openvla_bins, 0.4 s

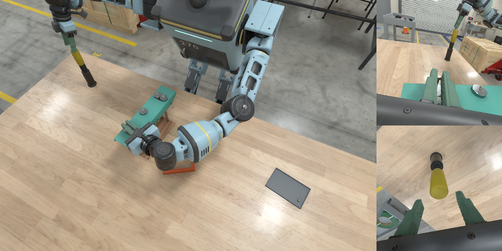R -528 -357 1022, -14 66 74, 68 61 -42, 58. L -223 -1 827, -72 -47 51, 68 -61 40, 8. Base. Camera 901, -2 -54 -84

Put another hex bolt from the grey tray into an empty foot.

128 128 128 128 128 128 134 128 132 133 128 128 128 0 128 128 128
